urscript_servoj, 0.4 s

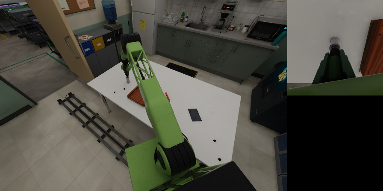R joints -1 67 68 0 45 42, 1070 24 126, 0 0 -100, -64 -77 1, 27. Torso joints 807. Base. Head -19 50. Camera 13 169 964, 61 -21 -77, -33 -94 0
servoj([-0.0240, 1.1627, 1.1878, -0.0028, 0.7925, 0.7249])
rq_move(189)
set_torso([0.807])
set_base([0.000, 0.000, 0.0000])
set_head([-0.3349, 0.8714])

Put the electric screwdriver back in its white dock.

servoj([-0.0251, 1.1717, 1.1847, -0.0030, 0.7849, 0.7262])
rq_move(255)
set_base([0.000, 0.000, -0.0001])
set_head([-0.3327, 0.8723])
